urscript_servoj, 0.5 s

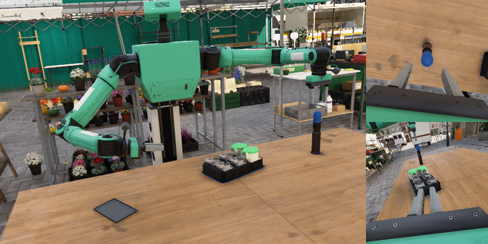R joints 17 47 -27 99 -53 60 -82, 529 -187 181, 9 98 -16, 100 -9 -1, 13. L joints 64 81 -61 92 86 -93 10, 522 596 266, 2 0 -100, -1 -100 0, 64. Torso joints 679. Base. Camera 1671 -445 600, -92 29 -27, 32 94 -7
servoj([0.2896, 0.8185, -0.4791, 1.7304, -0.9203, 1.0540, -1.4349]) # right
rq_move(225) # right
servoj([1.1219, 1.4093, -1.0606, 1.6112, 1.4961, -1.6160, 0.1750]) # left
rq_move(107) # left
set_torso([0.679])
set_base([0.000, 0.000, 0.0000])

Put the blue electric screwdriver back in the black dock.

halt
